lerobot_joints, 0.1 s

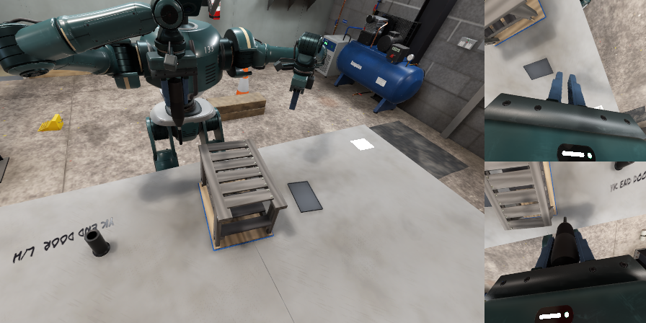R joints 116 34 -78 114 -59 104 -95, 330 -102 405, 0 0 -100, 0 -100 0, 37. L joints 84 78 -58 127 -74 111 -81, 319 319 320, 0 0 -100, -73 69 0, 12. Torso joints 397. Base. Camera 912 -208 735, -63 37 -69, 42 90 10
{"right_j1.pos": 115.5, "right_j2.pos": 34.4, "right_j3.pos": -78.3, "right_j4.pos": 113.7, "right_j5.pos": -59.4, "right_j6.pos": 104.1, "right_j7.pos": -94.6, "right_grip.pos": 33, "left_j1.pos": 84.3, "left_j2.pos": 77.5, "left_j3.pos": -58.3, "left_j4.pos": 127.2, "left_j5.pos": -74.4, "left_j6.pos": 111.4, "left_j7.pos": -81.4, "left_grip.pos": 11, "t1.pos": 397.0, "forward.pos": 0.0, "left.pos": 0.0, "turn_left.pos": 0.0}

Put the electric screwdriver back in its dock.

{"right_j1.pos": 116.7, "right_j2.pos": 36.7, "right_j3.pos": -80.4, "right_j4.pos": 114.1, "right_j5.pos": -59.3, "right_j6.pos": 103.4, "right_j7.pos": -96.8, "right_grip.pos": 0, "left_j1.pos": 84.4, "left_j2.pos": 77.5, "left_j3.pos": -58.2, "left_j4.pos": 127.2, "left_j5.pos": -74.3, "left_j6.pos": 111.5, "left_j7.pos": -81.3, "left_grip.pos": 11, "t1.pos": 396.7, "forward.pos": 0.0, "left.pos": 0.2, "turn_left.pos": 0.0}
